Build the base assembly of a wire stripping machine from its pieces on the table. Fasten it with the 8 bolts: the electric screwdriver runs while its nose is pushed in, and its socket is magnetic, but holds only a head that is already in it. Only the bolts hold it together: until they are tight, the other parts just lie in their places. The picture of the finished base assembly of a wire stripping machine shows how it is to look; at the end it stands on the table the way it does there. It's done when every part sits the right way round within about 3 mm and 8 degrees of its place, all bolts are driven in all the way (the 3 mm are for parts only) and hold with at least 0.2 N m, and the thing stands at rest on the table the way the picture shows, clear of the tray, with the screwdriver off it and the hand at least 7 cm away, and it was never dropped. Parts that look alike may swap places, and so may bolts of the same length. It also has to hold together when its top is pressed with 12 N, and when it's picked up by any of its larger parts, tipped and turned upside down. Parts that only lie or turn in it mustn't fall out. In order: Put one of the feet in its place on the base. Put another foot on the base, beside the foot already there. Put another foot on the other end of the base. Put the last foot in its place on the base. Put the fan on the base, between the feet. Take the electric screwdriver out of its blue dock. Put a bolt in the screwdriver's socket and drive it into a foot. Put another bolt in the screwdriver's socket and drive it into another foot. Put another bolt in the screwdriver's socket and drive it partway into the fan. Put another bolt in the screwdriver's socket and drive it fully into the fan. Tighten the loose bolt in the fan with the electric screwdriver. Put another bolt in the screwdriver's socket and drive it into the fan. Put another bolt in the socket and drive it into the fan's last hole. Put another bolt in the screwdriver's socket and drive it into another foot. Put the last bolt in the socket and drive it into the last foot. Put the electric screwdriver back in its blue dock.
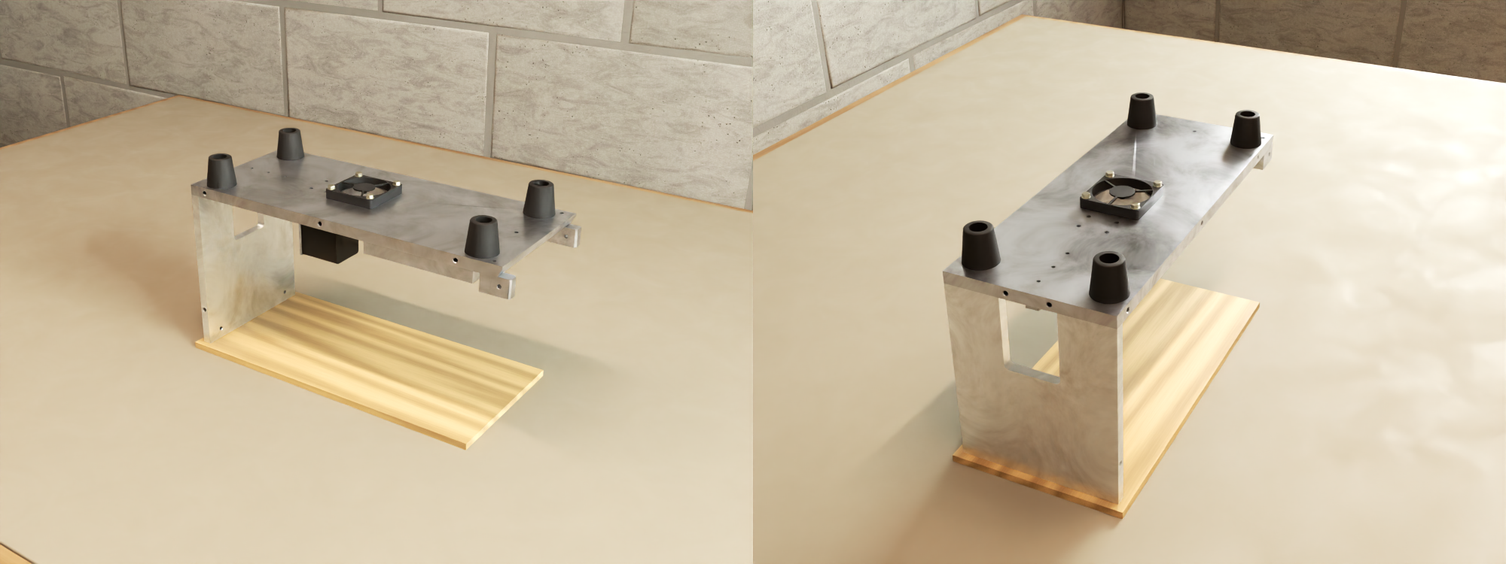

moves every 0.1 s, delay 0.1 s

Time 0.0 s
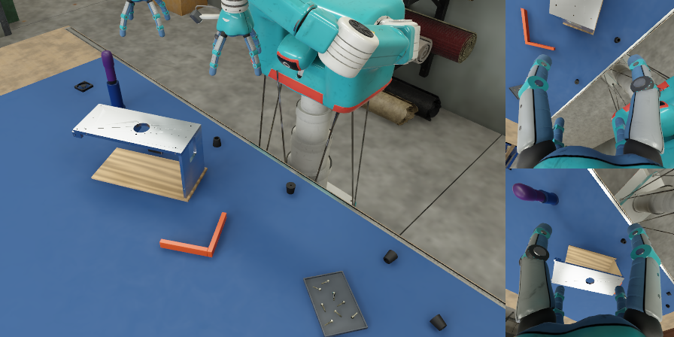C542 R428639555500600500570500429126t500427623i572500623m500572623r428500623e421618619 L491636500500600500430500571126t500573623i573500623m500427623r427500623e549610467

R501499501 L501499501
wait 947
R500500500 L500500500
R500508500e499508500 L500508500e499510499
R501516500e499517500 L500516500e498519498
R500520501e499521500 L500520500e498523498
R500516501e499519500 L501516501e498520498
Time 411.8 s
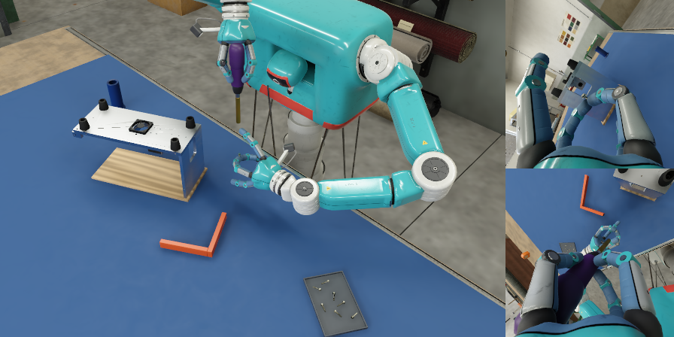C542 R492637482503589455569531566024t500479621i517500618m500516618r479500620e448609560 L492695480424499565563522574000t500505611i576500622m500495611r425500622e603680447

Rt499524485i484489491m489485492r534492473
Rt499524485i484489491m489485492r534492473
Rt499524485i484489491m489485492r534492473
Rt499524485i484489491m489485491r534492473
Rt499524485i484489491m489485491r534492473
Rt499524485i484489491m489485492r534492473
Rt499524485i484489491m489485492r534492473
Rt499524485i484489491m489485492r534492473
Rt499524485i484489491m489485492r534492473
Rt499524485i484489491m489485491r534492473
Rt499524485i484489491m489485491r534492473
Rt499524485i484489491m489485492r534492473
Rt499524485i484489491m489485492r534492473
Rt499524485i484489491m489485492r534492473
Rt499524485i484489491m489485492r534492473
Rt499524485i484489491m489485492r534492473
Rt499524485i484489491m489485492r534492473
Rt499524485i484489491m489485492r534492473
Rt499524485i484489491m489485492r534492473
Rt499524485i484489491m489485492r534492473
Rt499524485i484489491m489485492r534492473
Rt499524485i484489491m489485492r534492473
Rt499524485i484489491m489485492r534492473
Rt499524485i484489491m489485492r534492473
Rt499524485i484489491m489485492r534492473
Rt499524485i484489491m489485492r534492473
Rt499524485i484489491m489485492r534492473
Rt499524485i484489491m489485492r534492473
Rt499524485i484489491m489485492r534492473
Rt499524485i484489491m489485492r534492473
R501500501500502500500t499524485i484489491m489485492r534492473
R502505501500504500500t499524485i484489491m489485492r534492473
R502511501500506500500t499524485i484489491m489485492r534492473
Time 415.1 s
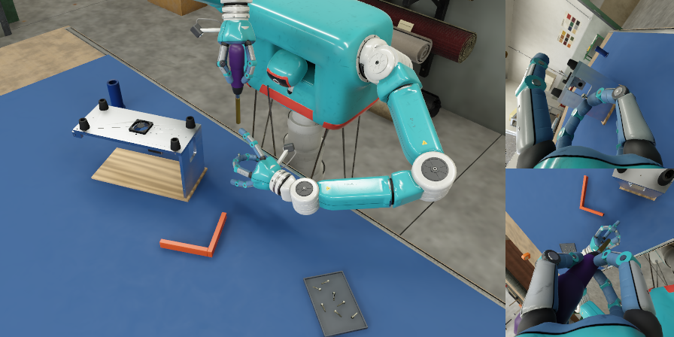C542 R493639482501590455571531564024t500479621i517500618m500516618r479500620e448609560 L492695480424499565563523574000t500505611i576500622m500495611r425500622e603680447

R502516500500508500500t499524485i484489491m489485492r534492473
R502521500500510500500t499524485i484489491m489485492r534492473
R502524501500512500500t499524485i484489491m489485492r534492473
R501522501500512500500t499524485i484489491m489485492r534492473
R501518501500510500500t499524485i484489491m489485492r534492473 Lm500511491
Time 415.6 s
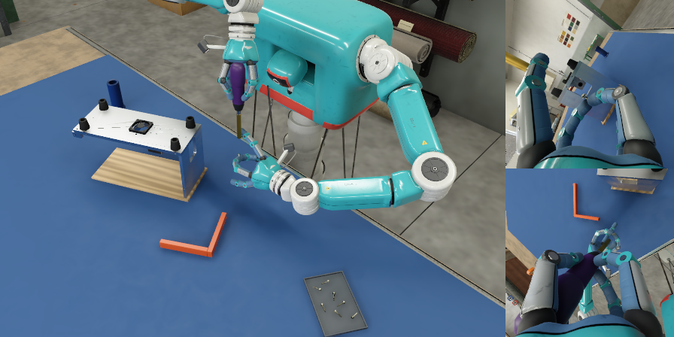C542 R493651481493590456582530549024t500479621i517500618m500516619r479500620e448612558 L492695480424499565563523574000t500505611i576500622m500495611r425500622e603680447

R501512501500507500500t499524485i484489491m489485492r534492473
R501507502500504500500t499524485i484489491m489485492r534492473
R501502502t499524485i484489491m489485492r534492473
R501499501t499524485i484489491m489485492r534492473
Rt499524485i484489491m489485492r534492473 Lt500495497
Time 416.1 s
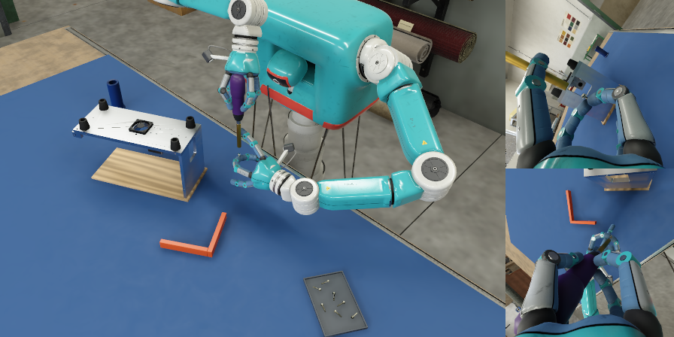C542 R493656482490590457585530543024t500479621i517500618m500516619r479500620e448614557 L492695480424499565563523574000t500505611i576500622m500495611r425500622e603680447

Rt499524485i484489491m489485492r534492473
R500497501t499524485i484489491m489485492r534492473
Rt499524485i484489491m489485492r534492473
Rt499524485i484489491m489485492r534492473 Lm500511490
Rt499524485i484489491m489485492r534492473
Rt499524485i484489491m489485492r534492473
Rt499524485i484489491m489485492r534492473
Rt499524485i484489491m489485492r534492473
Rt499524485i484489491m489485492r534492473
Rt499524485i484489491m489485492r534492473
Rt499524485i484489491m489485492r534492473
Rt499524485i484489491m489485492r534492473
Rt499524485i484489491m489485492r534492473
Rt499524485i484489491m489485492r534492473
Rt499524485i484489491m489485492r534492473
Rt499524485i484489491m489485492r534492473
Rt499524485i484489491m489485492r534492473
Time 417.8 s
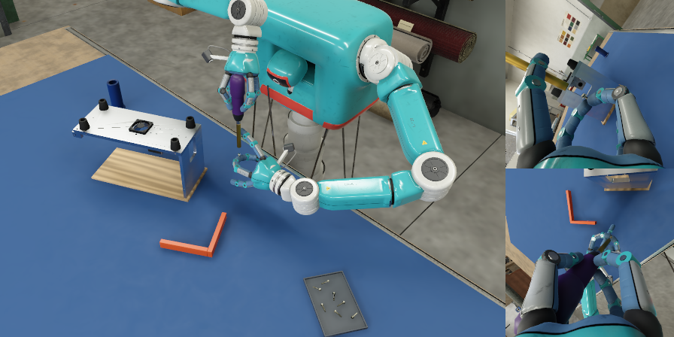C542 R493656482490590457585530543024t500479621i517500618m500516619r479500620e448614557 L492695480424499565563523574000t500505611i576500622m500495611r425500622e603680447

Rt499524485i484489491m489485492r534492473
Rt499524485i484489491m489485492r534492473
Rt499524485i484489491m489485492r534492473
Rt499524485i484489491m489485492r534492473
Rt499524485i484489491m489485492r534492473
Rt499524485i484489491m489485492r534492473
Rt499524485i484489491m489485492r534492473
Rt499524485i484489491m489485492r534492473
Rt499524485i484489491m489485492r534492473
Rt499524485i484489491m489485492r534492473
Rt499524485i484489491m489485492r534492473
Rt499524485i484489491m489485492r534492473
Rt499524485i484489491m489485492r534492473
Rt499524485i484489491m489485492r534492473
Rt499524485i484489491m489485492r534492473
Rt499524485i484489491m489485492r534492473
Rt499524485i484489491m489485492r534492473
Rt499524485i484489491m489485492r534492473
Rt499524485i484489491m489485492r534492473
Rt499524485i485489491m489485492r534492473 Lt500496497
Rt499524485i485489491m489485492r534492473
Rt499524485i484489491m489485492r534492473
Rt499524485i484489491m489485492r534492473
Rt499524485i484489491m489485492r534492473
Rt499524485i485489491m489485492r534492473
Rt499524485i485489491m489485492r534492473
Rt499524485i485489491m489485492r534492473
Rt499524485i485489491m489485492r534492473
Rt499524485i485489491m489485492r534492473
Rt499524485i485489491m489485492r534492473
Rt499524485i485489491m489485492r534492473
R501498501t499524485i485489491m489485492r534492473
R501500501t499524485i485489491m489485492r534492473
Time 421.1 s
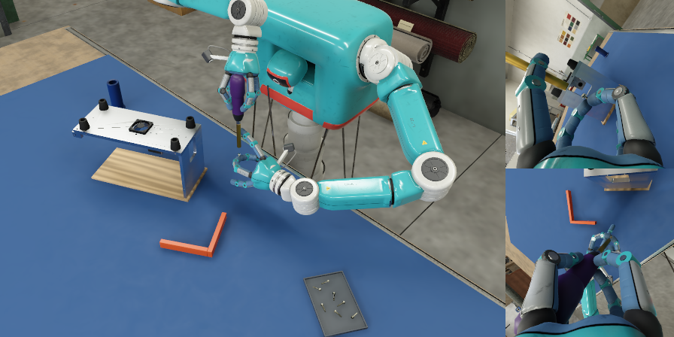C542 R493656482490590457585530543024t500479621i517500618m500516619r479500620e448614557 L492695480424499565563523574000t500505611i576500622m500495611r425500622e603680447

R500503501t499524485i485489491m489485492r534492473
R500506501t499524485i485489491m489485492r534492473
R500507501t499524485i485489491m489485492r534492473
R501505501t499524485i485489491m489485492r534492473
R501503501t499524485i485489491m489485492r534492473 L501497501
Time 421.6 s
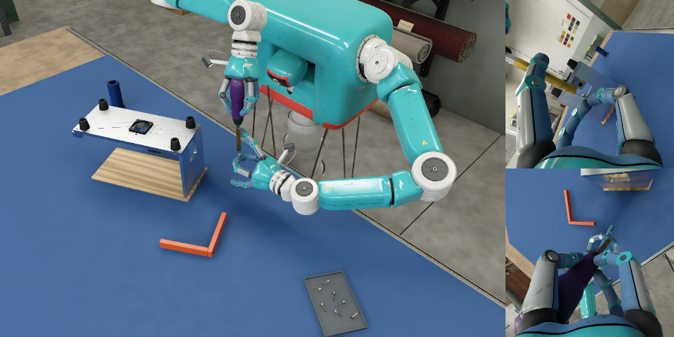C542 R493660482490590457585530543024t500479621i517500618m500516619r479500620e448616556 L492695480424499565563523574000t500505611i576500622m500495611r425500622e603680447

R501501501t499524485i485489491m489485492r534492473
R501500501t499524485i485489491m489485492r534492473
Rt499524485i485489491m489485492r534492473
R501498501t499524485i485489491m489485492r534492473
R501498501t499524485i485489491m489485492r534492473
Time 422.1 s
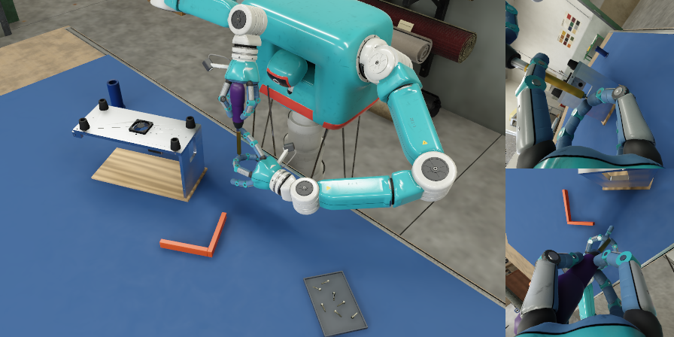C542 R493662482490590457585530543024t500479621i517500618m500516619r479500620e447616556 L492695480424499565563523574000t500505611i576500622m500495611r425500622e603680447

Rt499524485i485489491m489485492r534492473
R501498502t499524485i485489491m489485492r534492473
Rt499524485i485489491m489485492r534492473
R500498501t499524485i485489491m489485492r534492473
Rt499524485i485489491m489485492r534492473
R500498500t499524485i485489491m489485492r534492473
Rt499524485i485489491m489485492r534492473
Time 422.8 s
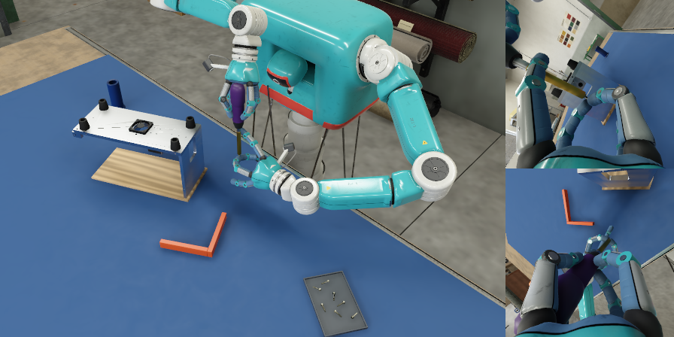C542 R493662482490590457585530543024t500479621i517500618m500516619r479500620e447616556 L492695480424499565563523574000t500505611i576500622m500495611r425500622e603680447

R501499500t499524485i485489491m489485492r534492473
Rt499524485i485489491m489485492r534492473
Rt499524485i485489492m489485492r534492473
R500498501t499524485i485489492m489485492r534492473
Rt499524485i485489492m489485492r534492473
Rt499524485i485489492m489485492r534492473
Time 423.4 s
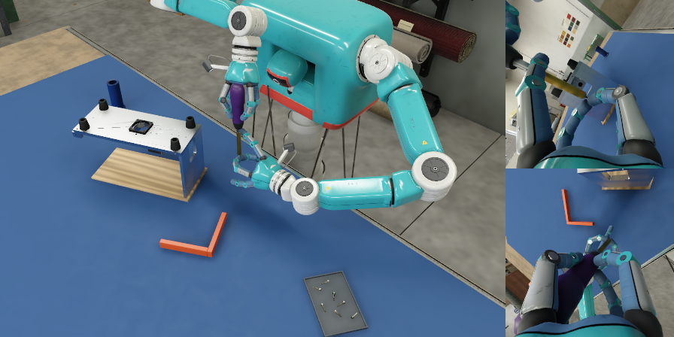C542 R493662481490590457585530543024t500479621i517500618m500516618r479500620e447617556 L492695480424499565563522574000t500505611i576500622m500495611r425500622e603680447

Rt499524485i485489492m489485492r534492473
Rt499524485i485489492m489485492r534492473
Rt499524485i485489492m489485492r534492473
Rt499524485i485489492m489485492r534492473
Rt499524485i485489492m489485492r534492473
Rt499524485i485489492m489485492r534492473
Rt499524485i485489492m489485492r534492473
Rt499524485i485489492m489485492r534492473 Lm500511490
Rt499524485i485489492m489485492r534492473
Rt499524485i485489492m489485492r534492473
Rt499524485i485489492m489485492r534492473
Rt499524485i485489492m489485492r534492473
Rt499524485i485489492m489485492r534492473
Rt499524485i485489492m489485492r534492473
Rt499524485i485489492m489485492r534492473
Rt499524485i485489492m489485492r534492473
Rt499524485i485489492m489485492r534492473
Rt499524485i485489492m489485492r534492473
Rt499524485i485489492m489485492r534492473
Rt499524485i485489492m489485492r534492473
Rt499524485i485489492m489485492r534492473
Rt499524485i485489492m489485492r534492473
Rt499524485i485489492m489485492r534492473
Rt499524485i485489492m489485492r534492473
Rt499524485i485489492m489485492r534492473
Rt499524485i485489492m489485492r534492473
Rt499524485i485489492m489485492r534492473
Rt499524485i485489492m489485492r534492473
Rt499524485i485489492m489485492r534492473
Rt499524485i485489492m489485492r534492473
Rt499524485i485489492m489485492r534492473
Rt499524485i485489492m489485492r534492473
Rt499524485i485489492m489485492r534492473
Rt499524485i485489492m489485492r534492473
Rt499524485i485489492m489485492r534492473
Rt499524485i485489492m489485492r534492473
Rt499524485i485489492m489485492r534492473
Rt499524485i485489492m489485492r534492473
Rt499524485i485489492m489485492r534492473
Rt499524485i485489492m489485492r534492473
Rt499524485i485489492m489485492r534492473
Rt499524485i485489492m489485492r534492473
Rt499524485i485489492m489485492r534492473
Rt499524485i485489492m489485492r534492473
Rt499524485i485489492m489485492r534492473
Rt499524485i485489492m489485492r534492473
Rt499524485i485489492m489485492r534492473
Rt499524485i485489492m489485492r534492473
Rt499524485i485489492m489485492r534492473
Rt499524485i485489492m489485492r534492473
Rt499524485i485489492m489485492r534492473
Rt499524485i485489492m489485492r534492473
Rt499524485i485489492m489485492r534492473
Rt499524485i485489492m489485492r534492473
Rt499524485i485489492m489485492r534492473
Rt499524485i485489492m489485492r534492473
Rt499524485i485489492m489485492r534492473
Rt499524485i485489492m489485492r534492473
Rt499524485i485489492m489485492r534492473
Rt499524485i485489492m489485492r534492473
Rt499524485i485489492m489485492r534492473
Rt499524485i485489492m489485492r534492473
Rt499524485i485489492m489485492r534492473
Rt499524485i485489492m489485492r534492473
Rt499524485i485489492m489485492r534492473
Rt499524485i485489492m489485492r534492473
Rt499524485i485489492m489485492r534492473
Rt499524485i485489492m489485492r534492473
Rt499524485i485489492m489485492r534492473
Rt499524485i485489492m489485492r534492473
Rt499524485i485489492m489485492r534492473
Rt499524485i485489492m489485492r534492473
Rt499524485i485489492m489485492r534492473
Rt499524485i485489492m489485492r534492473
Rt499524485i485489492m489485492r534492473
Rt499524485i485489492m489485492r534492473
Rt499524485i485489492m489485492r534492473
Rt499524485i485489492m489485492r534492473
Rt499524485i485489492m489485492r534492473
Rt499524485i485489492m489485492r534492473
Rt499524485i485489492m489485492r534492473
Rt499524485i485489492m489485492r534492473
Rt499524485i485489492m489485492r534492473
Rt499524485i485489492m489485492r534492473
Rt499524485i485489492m489485492r534492473
Rt499524485i485489492m489485492r534492473
Rt499524485i485489492m489485492r534492473
Rt499524485i485489492m489485492r534492473
Rt499524485i485489492m489485492r534492473
Rt499524485i485489492m489485492r534492473
Rt499524485i485489492m489485492r534492473
Rt499524485i485489492m489485492r534492473
Rt499524485i485489492m489485492r534492473
Rt499524485i485489492m489485492r534492473
Rt499524485i485489492m489485492r534492473
Rt499524485i485489492m489485492r534492473
Rt499524485i485489492m489485492r534492473 Lt500498498m500506495
Rt499524485i485489492m489485492r534492473 Lt500499500m500501500
Rt499524484i485489492m489485492r534492473 Lt500502500m500498500
Rt499524484i485489492m489485492r534492473 Lt500503500m500497500
Rt499524485i485489492m489485492r534492473 Lt500504500m500496500
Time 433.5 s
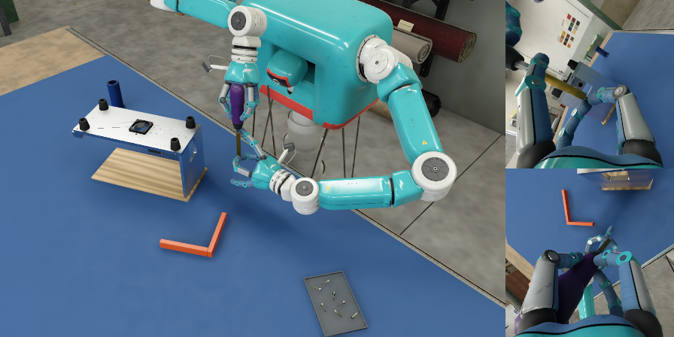C542 R493662481490590457585530543024t500479621i517500618m500516619r479500620e447617556 L492695480424499565563523574000t500507611i576500622m500494611r425500622e603680447

Rt499524485i485489492m489485492r534492473 Lt500506500i506500497m500493500r494500497
Rt499524485i485489492m489485492r534492473 Li513500493r489500494
Rt499524485i485489492m489485492r534492473 Li514500492r485500491
Rt499524485i485489492m489485492r534492473 Li513500491r487500492
Rt499524485i485489492m489485492r534492473 Li509500493r490500493
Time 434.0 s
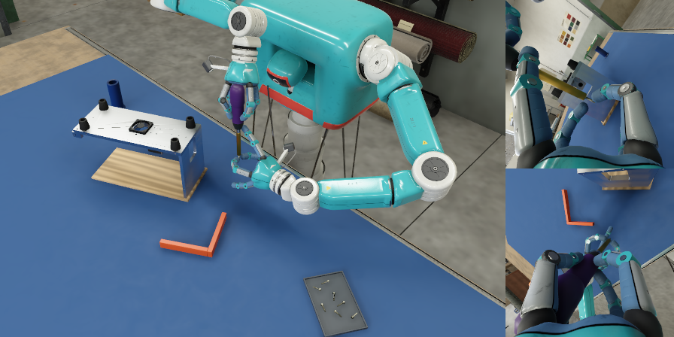C542 R493662481490590457585530543024t500479621i517500618m500516619r479500620e447617556 L492695480424499565563523574013t500513612i589500614m500487611r411500614e603680447

Rt499524485i485489492m489485492r534492473 Li506500495r494500495
Rt499524485i485489492m489485492r534492473 Li504500497r496500497
Rt499524485i485489492m489485492r534492473
Rt499524485i485489492m489485492r534492473
Rt499524485i485489492m489485492r534492473
Rt499524485i485489492m489485492r534492473
Rt499524485i485489492m489485492r534492473
Rt499524485i485489492m489485492r534492473
Rt499524485i485489492m489485492r534492473
Rt499524485i485489492m489485492r534492473
Rt499524485i485489492m489485492r534492473
Rt499524485i485489492m489485492r534492473
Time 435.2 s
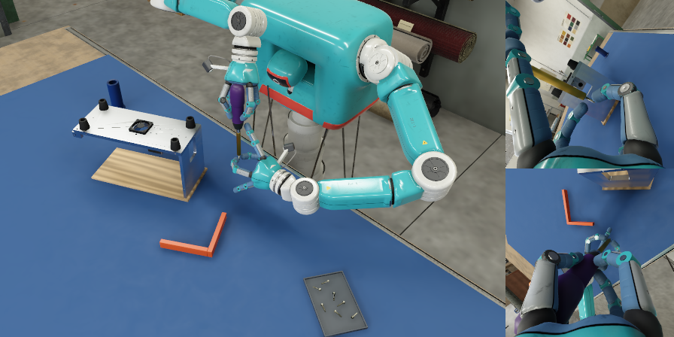C542 R493662481490590457585530543024t500479621i517500618m500516619r479500620e447617556 L492695480424499565563523574013t500513611i596500609m500487611r404500609e603680447

Rt499524485i485489492m489485492r534492473
Rt499524485i485489492m489485492r534492473
Rt499524485i485489492m489485492r534492473
Rt499524485i485489492m489485492r534492473
Rt499524485i485489492m489485492r534492473
Rt499524485i485489492m489485492r534492473
Rt499524485i485489492m489485492r534492473
Rt499524485i485489492m489485492r534492473
Rt499524485i485489492m489485492r534492473
Rt499524485i485489492m489485492r534492473
Rt499524485i485489492m489485492r534492473
Rt499524485i485489492m489485492r534492473
Rt499524485i485489492m489485492r534492473
Rt499524485i485489492m489485492r534492473
Rt499524485i485489492m489485492r534492473
Rt499524485i485489492m489485492r534492473
Rt499524485i485489492m489485492r534492473
Rt499524485i485489492m489485492r534492473
Rt499524485i485489492m489485492r534492473
Rt499524485i485489492m489485492r534492473
Rt499524485i485489492m489485492r534492473
Rt499524485i485489492m489485492r534492473
Rt499524485i485489492m489485492r534492473
Rt499524485i485489492m489485492r534492473
Rt499524485i485489492m489485492r534492473
Rt499524485i485489492m489485492r534492473
Rt499524485i485489492m489485492r534492473
Rt499524485i485489492m489485492r534492473
Rt499524485i485489492m489485492r534492473
Rt499524485i485489492m489485492r534492473
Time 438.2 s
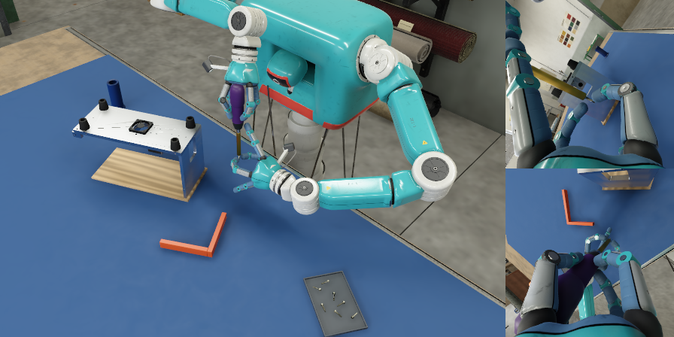C542 R493662481490590457585530543024t500479621i517500618m500516619r479500620e447617556 L492695480424499565563523574013t500513611i596500609m500487611r404500609e603680447

Rt499524485i485489492m489485492r534492473
Rt499524485i485489492m489485492r534492473
Rt499524485i485489492m489485492r534491473
Rt499524485i485489492m489485492r534491473
Rt499524485i485489492m489485492r534491473
Rt499524485i485489492m489485492r534491473
Rt499524485i485489492m489485492r534491473
Rt499524485i485489492m489485492r534491473
Rt499524485i485489492m489485492r534491473
Rt499524485i485489492m489485492r534491473
Rt499524485i485489492m489485492r534491473
Rt499524485i485489492m489485492r534491473
Rt499524485i485489492m489485492r534491473
Rt499524485i485489492m489485492r534491473
Rt499524485i485489492m489485492r534491473 L501499500
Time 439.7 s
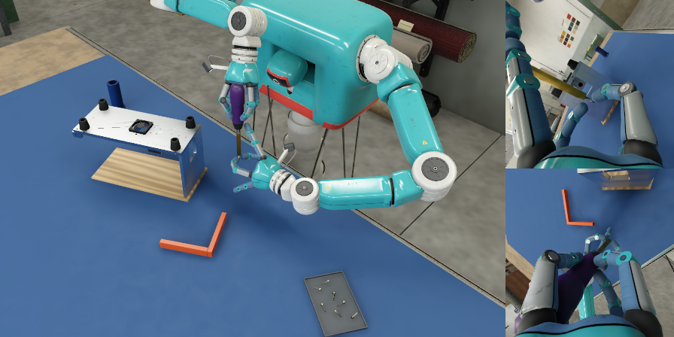C542 R493662481490590457585530543024t500479621i517500618m500516619r479500620e447617556 L492695480424499565563523574013t500513611i596500609m500487611r404500609e603680447

Rt499524485i485489492m489485492r534491473 L502499499
Rt499524485i485489492m489485492r534491473 L504498498
R500496501t499524485i485489492m489485492r534491473 L508498494e507499502
R498494502t499524485i485489492m489485492r534491473 L513498490499500499500
R493490503500501501500t499524485i485489492m489485492r534491473 L518499484498500498500
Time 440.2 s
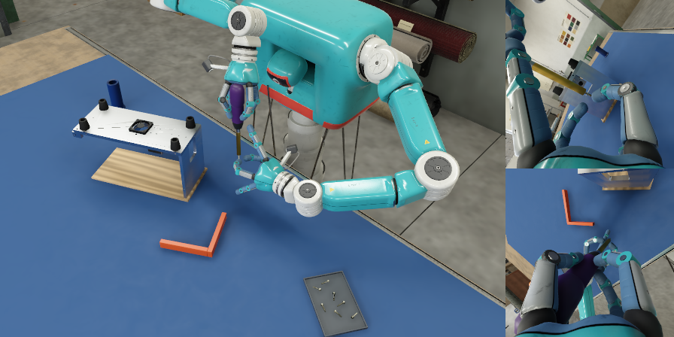C542 R492662482490590457585530543024t500479621i517500618m500516619r479500620e447616556 L495695477424500565563523574013t500513611i596500609m500487611r404500609e606678447

R487486504t499524485i485489492m489485492r534491473 L521498480496501498500t500499499m500501499
R479481505500502500500t499524485i485489492m489485492r534491473 L523499476493501496500t500497498i499500501m500504497r501500501
R472478506500503500500t499524485i485489492m489485492r534491473 L523500474490501494500t500495496i497500503m500508495r503500503
R464477507500504500500t499524485i485489492m489485492r534491473 L522499473487501493500t500494496i494500505m500509494r506500505
R459477507500505500500t499524485i485489492m489485492r534491473 L522499472485501492500i494500505m500507496r506500505
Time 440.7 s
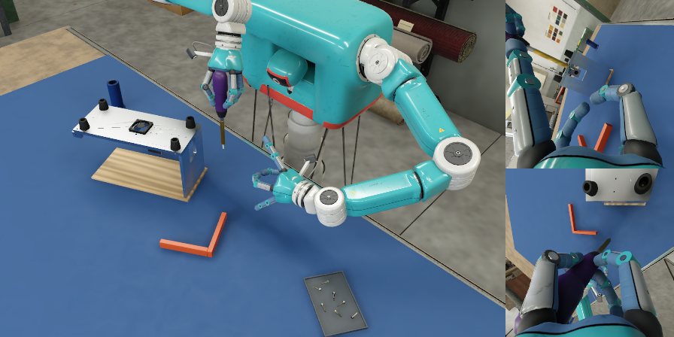C542 R479653484487590458587531539024t500479621i517500618m500516619r479500620e441613563 L507696463426517565566528569002t500509608i593500611m500493607r407500611e614666446

R457480508500506500500t499524485i485489492m489485492r534491473 L521500472484502490500t500497499i494500504m500504498r506500504
R457483509500506500500t499524484i485489491m489485491r534491473 L520500472484502490500t500504504i505500496m500494505r495500496
R456486509500506500500t499524484i485489491m489485491r534491473 L519500471483502490500t500504504
R455487508500506500500t499524485i485489492m489485492r534491473 L518500471483503490500
R455487509500506500500t499524485i485489492m489485491r534491473 L517500470484504489500m500497502
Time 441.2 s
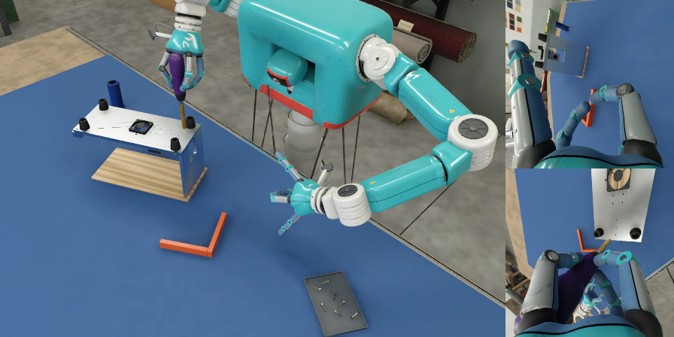C542 R454645489483590460591530529024t500479621i517500618m500516618r479500620e432612574 L518698447434549557575535556007t500510611i595500610m500490610r405500610e617652445

R455488510500506500500t499524485i485489492m489485492r534491473 L517501471484504489500
R455490510500506501500t499524485i485489492m489485492r534491473 L517501472484504489500
R454492510500506501500t499524485i485489492m489485492r534491473 L518501472485504489500
R454493510499506501500t499524484i485489491m489485491r534491473 L518501471485505489500
R454493509499506500500t499524484i485489491m489485491r534491473 L517502472485505489500
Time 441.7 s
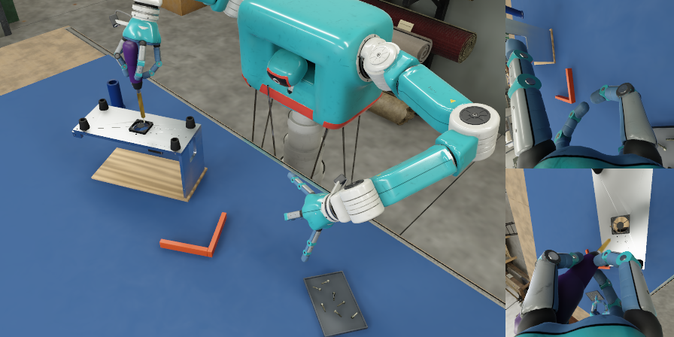C542 R428641494478590462593531518024t500479621i517500618m500516618r479500620e426614583 L528700430452576543586533539008t500511611i595500609m500489611r405500609e614645444

R454493509500506500500t499524485i485489492m489485492r534491473 L516504472485505488500
R455495509500507501500t499524485i485489492m489485492r534491473 L516505472485506488500
R456498509500506501500t499524485i485489492m489485492r534491473 L516506473486506488500
R458499508499505500500t499524485i485489492m489485492r534491473 L516507474486506488500
R463501506499505500500t499524485i485489492m489485492r534491473 L516509474486506487500
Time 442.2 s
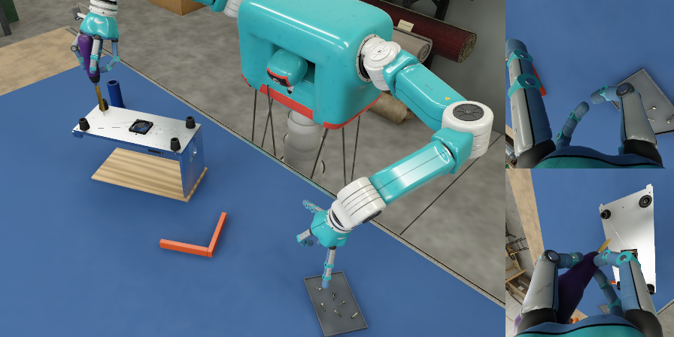C542 R402641499474590464595530507024t500479621i517500618m500516618r479500620e423616586 L537704413474594523595521521008t500511611i595500609m500489611r405500609e609643442

R471504505500504501500t499524484i485489491m489485491r534491473 L516511475487506487500
R479507504500503501500t499524484i485489491m489485491r534491473 L515513476488506488500
R486508503t499524485i485489492m489485492r534491473 L513514478490505490500
R493508502t499524485i485489492m489485492r534491473 L511513482492504491500
R499507501t499524484i485489491m489485491r534491473 L509511486494503493500
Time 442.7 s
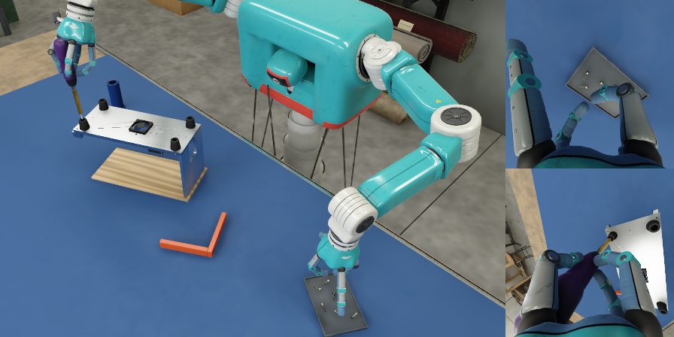C542 R391646500472589465595531503024t500479621i517500618m500516618r479500620e422619586 L544712400497600504600503509008t500511611i595500609m500489611r405500609e603645441

R501504501t499524484i485489491m489485491r534491473 L505509491496502496500
R502501502t499524485i485489492m489485492r534491473 L502506495
Rt499524485i485489492m489485492r534491473 L501502499499500500500
R501498501t499524485i485489492m489485492r534491474 L502500500499500500500
Rt499524484i485489491m489485491r534491473
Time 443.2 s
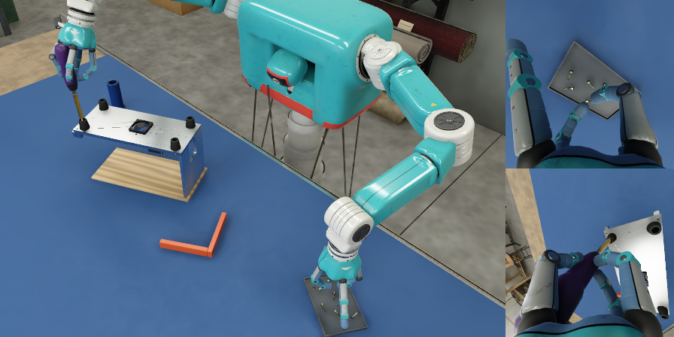C542 R391648500472589465595531503024t500479621i517500618m500516618r479500620e421620587 L546716397500600500600500507008t500511611i595500609m500489611r405500609e602647440

Rt499524484i485489491m489485491r534491473 L501498501
Rt499524485i485489492m489485492r534491474
Rt499524485i485489492m489485492r534491474
Rt499524485i485489492m489485492r534491474
Rt499524484i485489491m489485491r534491473
Rt499524484i485489491m489485491r534491473
Rt499524485i485489492m489485492r534491474
Rt499524485i485489492m489485492r534491474
Rt499524485i485489492m489485492r534491474
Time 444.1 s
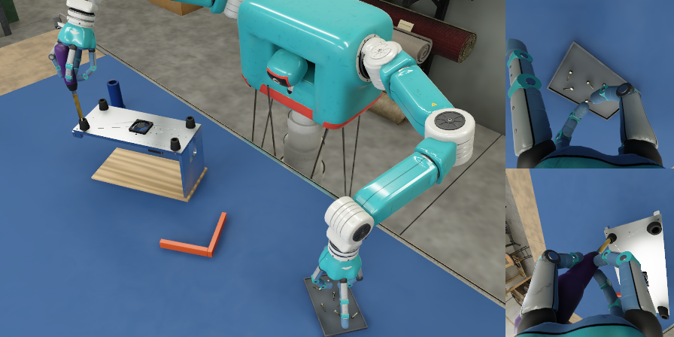C542 R391648500472589465595531503024t500479621i517500618m500516618r479500620e421620587 L546716397500600500600500507008t500511611i595500609m500489611r405500609e602646440

Rt499524484i485489491m489485491r534491473
Rt499524484i485489491m489485491r534491473
Rt499524485i485489492m489485492r534491474
Rt499524485i485489492m489485492r534491474
Rt499524485i485489492m489485492r534491474
Rt499524484i485489491m489485491r534491473
Rt499524484i485489491m489485491r534491473
R502498501t499524485i485489492m489485492r534491474
R503499500t499524485i485489492m489485492r534491474
R502499500t499524485i485489492m489485492r534491474
R501500501t499524484i485489491m489485491r534491473
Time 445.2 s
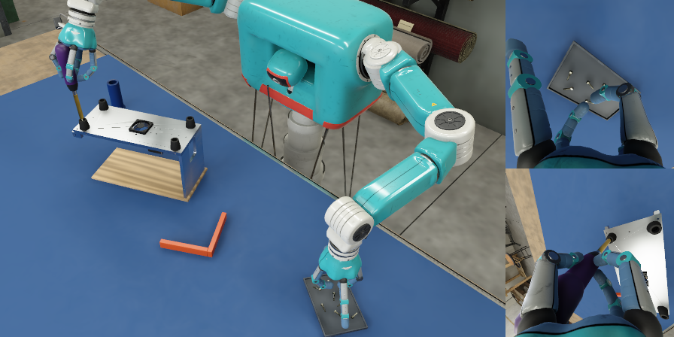C542 R391648500472589465595531503024t500479621i517500618m500516618r479500620e421620587 L546716397500600500600500507008t500511611i595500609m500489611r405500609e602646440

R501500501t499524484i485489491m489485491r534491473
R501501501t499524485i485489492m489485492r534491474
R501501501t499524485i485489492m489485492r534491474
R501500501t499524485i485489492m489485492r534491474
R501500501t499524484i485489491m489485491r534491473
